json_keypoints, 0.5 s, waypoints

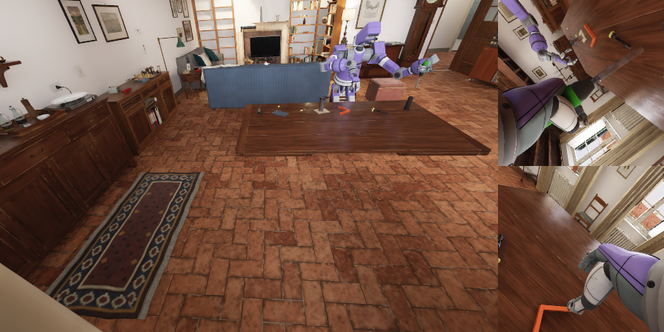R 657 -175 974, 4 -1 -100, 97 22 4, 68, tips 15 5 124, 24 88 125, 6 88 125, -10 40 66. L 660 363 1105, 98 -15 -14, 17 98 14, 0, tips 15 -38 123, 18 -46 124, 6 -41 76, -10 -39 73. Base. Camera 2602 -933 1571, -80 -9 -59, -7 100 -5
{"right": {"points": [651.6, -173.0, 1093.5, 614.1, -184.4, 971.9, 699.5, -165.2, 975.4], "thumb": [14.7, 5.4, 124.1], "index": [23.9, 87.7, 125.2], "middle": [5.9, 88.4, 125.1], "ring": [-10.0, 39.9, 65.8]}, "left": {"points": [542.4, 381.9, 1121.5, 661.5, 373.1, 1106.3, 658.1, 353.6, 1103.6], "thumb": [14.8, -37.9, 123.0], "index": [17.6, -46.2, 123.8], "middle": [5.9, -41.2, 76.2], "ring": [-9.9, -38.5, 73.1]}, "base": [0.0, 0.0, 0.000]}

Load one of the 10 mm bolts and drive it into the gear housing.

{"right": {"points": [651.4, -173.1, 1093.6, 613.8, -184.5, 972.0, 699.4, -165.2, 975.5], "thumb": [14.8, 5.5, 124.1], "index": [23.4, 88.8, 125.2], "middle": [5.9, 87.0, 125.1], "ring": [-10.0, 39.9, 65.9]}, "left": {"points": [542.2, 381.9, 1122.9, 661.2, 373.0, 1106.9, 657.7, 353.5, 1104.2], "thumb": [21.8, -62.8, 112.5], "index": [22.7, -21.6, 109.8], "middle": [5.9, -41.7, 71.7], "ring": [-9.9, -39.7, 66.1]}, "base": [-0.1, -0.1, 0.000]}
